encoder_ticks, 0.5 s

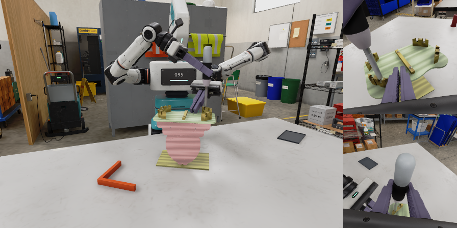R joints 96 17 -56 68 -77 73 -22, 581 62 340, 21 80 -56, 97 -26 -1, 32. L joints 125 35 -121 117 -136 34 83, 568 13 195, 72 -50 -49, -57 -82 0, 5. Torso joints 211. Base. Camera 1388 -146 409, -96 8 -27, 8 100 0
3135,2247,1411,2820,1170,2880,1797,32,3468,2444,669,3383,505,2431,2989,5,211,0,0,2048

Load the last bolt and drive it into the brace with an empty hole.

3117,2257,1407,2843,1165,2866,1799,0,3467,2440,664,3381,514,2428,2984,7,211,0,0,2048
